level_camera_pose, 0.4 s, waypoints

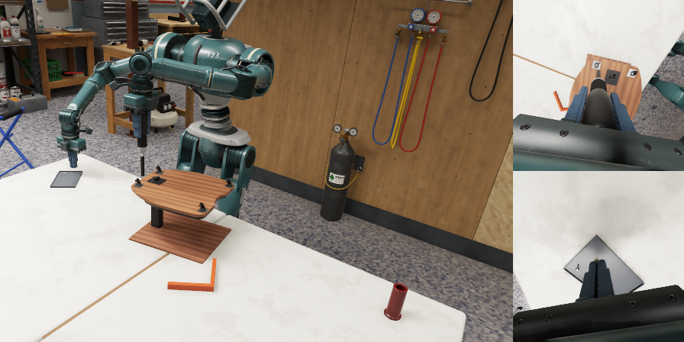R -703 757 1574, 0 100 0, 93 0 -36, 2. L -312 440 1192, 0 100 -1, 37 1 93, 35. Base. Camera 808, 4 41 91, 100 -10 0
R324689643500600500593500464002 L422610548500600499537501593035 B500500500

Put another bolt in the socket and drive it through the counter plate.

R324689643500600500593500464000 L422608548499600499537501593020
